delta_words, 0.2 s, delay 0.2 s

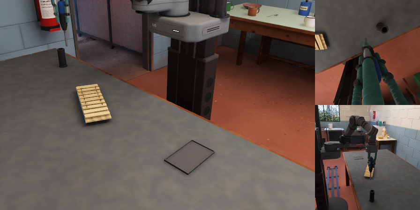R -453 334 1436, -1 100 0, -89 -1 46, 35. Base. Camera 612, 1 49 87, 100 -1 0

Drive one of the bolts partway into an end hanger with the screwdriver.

R right 54 near 75 tipaway 0 close 14 B500500500
